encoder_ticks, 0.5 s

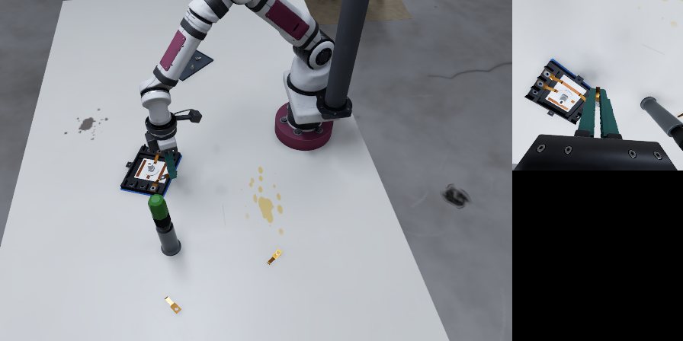R joints -21 38 102 -7 45 -9, 385 163 833, 1 7 -100, -25 97 6, 7. Camera 275 837 1661, -10 -61 -78, -99 15 1
1807,2475,3212,1972,2557,1946,7

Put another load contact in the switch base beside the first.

1879,2547,3077,1980,2645,1420,0
